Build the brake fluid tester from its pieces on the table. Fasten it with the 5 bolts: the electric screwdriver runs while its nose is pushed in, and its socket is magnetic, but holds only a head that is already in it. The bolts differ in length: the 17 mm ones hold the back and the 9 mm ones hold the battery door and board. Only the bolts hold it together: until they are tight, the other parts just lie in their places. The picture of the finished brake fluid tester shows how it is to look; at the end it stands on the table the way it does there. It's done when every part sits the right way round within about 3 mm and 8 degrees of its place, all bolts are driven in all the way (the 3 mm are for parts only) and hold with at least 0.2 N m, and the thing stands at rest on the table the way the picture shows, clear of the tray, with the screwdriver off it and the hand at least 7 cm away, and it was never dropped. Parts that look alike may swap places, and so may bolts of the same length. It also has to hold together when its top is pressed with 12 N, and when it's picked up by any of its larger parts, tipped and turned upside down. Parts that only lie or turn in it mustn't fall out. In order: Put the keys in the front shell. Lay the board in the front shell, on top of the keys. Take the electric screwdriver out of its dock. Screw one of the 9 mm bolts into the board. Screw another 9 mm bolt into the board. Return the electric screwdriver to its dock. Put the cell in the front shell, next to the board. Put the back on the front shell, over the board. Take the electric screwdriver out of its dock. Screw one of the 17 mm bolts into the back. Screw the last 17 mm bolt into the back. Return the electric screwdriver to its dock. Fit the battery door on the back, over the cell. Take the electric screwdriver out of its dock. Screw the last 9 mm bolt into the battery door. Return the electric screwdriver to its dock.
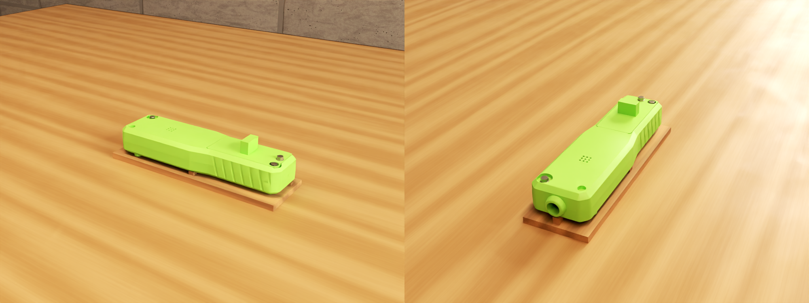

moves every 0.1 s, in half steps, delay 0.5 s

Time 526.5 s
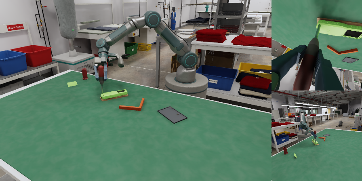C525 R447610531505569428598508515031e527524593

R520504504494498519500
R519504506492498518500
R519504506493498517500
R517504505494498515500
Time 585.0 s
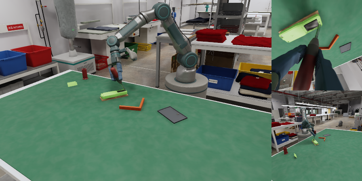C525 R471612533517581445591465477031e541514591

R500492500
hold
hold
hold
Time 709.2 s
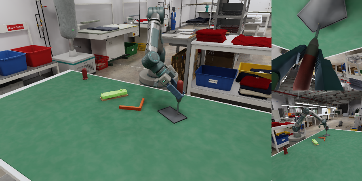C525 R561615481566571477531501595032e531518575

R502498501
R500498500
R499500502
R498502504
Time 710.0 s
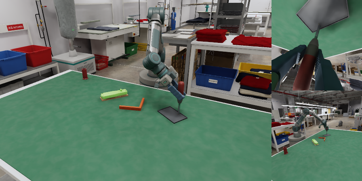C525 R561616480566571477531501595032e531519575

hold
hold
hold
hold
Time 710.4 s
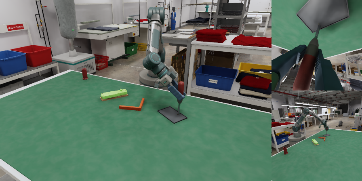C525 R561616480566571477531502595032e531519575

hold
R498498504
R495500507
R483500510500504500500
R471498516500506500500
R464498519500508500500
R458498522500508500500
R458498522502510501500
R457498521501510503500
R458498522501508503500
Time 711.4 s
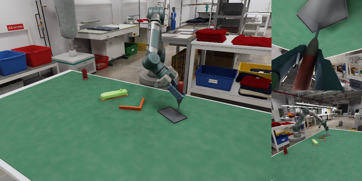C525 R559616481566571476533502595032e530518576

R458498522500508500500
R458498522500508500500
R458498522500508500500
R464498519502508501500
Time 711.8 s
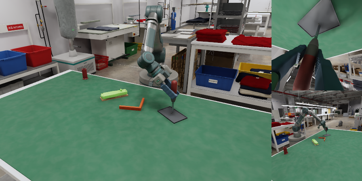C525 R551616485565571472538502592032e528516580

R470498514
R478498506
R486498503
R493498501
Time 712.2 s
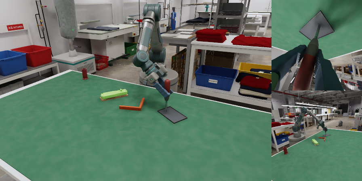C525 R543616489563571468544502590032e525514584

R497498501499502502500
R499498502499502502500
hold
hold
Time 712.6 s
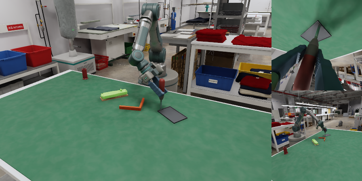C525 R537616491562571467546502589032e523514584

hold
R499496502
R503488503501500503500
R507484503501498507500
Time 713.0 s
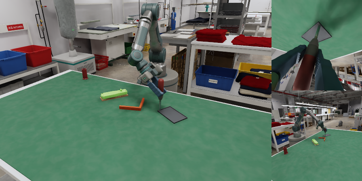C525 R537616491561571466547502588032e523513585

R516488503500494515500
R523496503501490524500
R529504504499490532500
R533508505500490537500
R534510508500490537500
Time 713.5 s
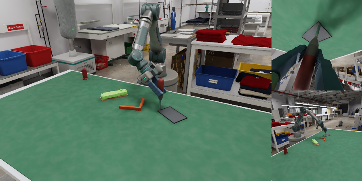C525 R537615491560573467546502589032e524513586

R531512509498490536500
R527512509497490538500
R525514508495492537500
R525516508495494537500
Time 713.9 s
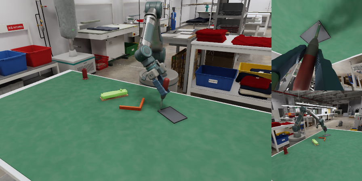C525 R543616491546584470539511591032e531510588

R525520508493494536500
R525520508493494538500
R522522509493496538500
R520522509491496537500
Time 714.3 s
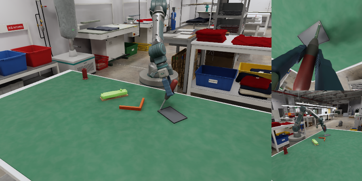C525 R549620492525593472529521593032e538508590

R518524510489498537500
R516524509488498534500
R514522508489500530500
R508520506492500525500
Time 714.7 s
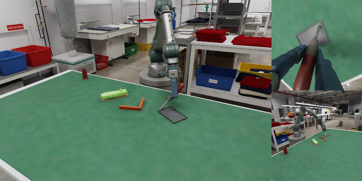C525 R554625493501595468518531593032e546508591

R505516504492500518500
R503512503495500511500
R501510503498500506500
hold
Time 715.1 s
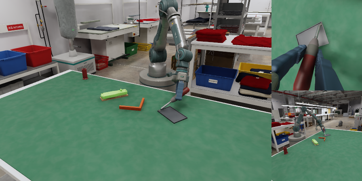C525 R557630494480590461508541591032e554509589

hold
hold
hold
hold
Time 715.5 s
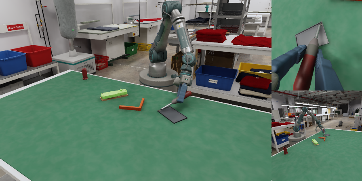C525 R558634495472586458504545589032e557511587

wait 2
R500496504
R500498504
R501500503
hold
R499500502
R498500504
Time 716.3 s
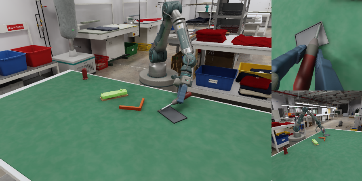C525 R558634495472586458504545589032e557511587

hold
R500498504
R500500504
hold
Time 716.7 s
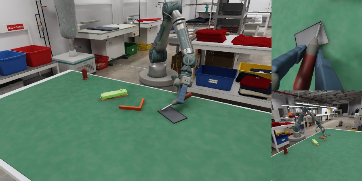C525 R558635495472586458504545589032e557512586

R499496502
hold
hold
hold
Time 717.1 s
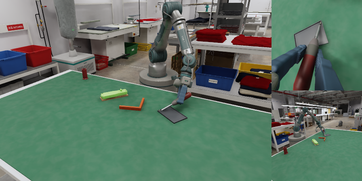C525 R558636495471586457504545589032e558512586

hold
hold
hold
hold
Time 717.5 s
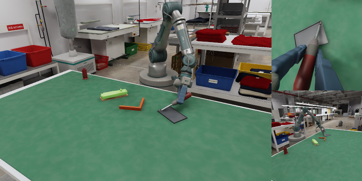C525 R558636495471586458504545589032e558512586

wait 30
R498494506
R493492510498498499500
R492492510
R491494505498498499500
R493494501
R493494501
R495494502500500500500
R495498502
R494498504510496502500
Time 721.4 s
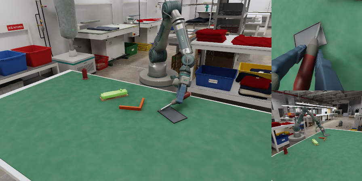C525 R557635496472586457503546589032e557511587

R494496508522488505500
R493494510532484507500
R493494512534482508500
R493494510534482508500
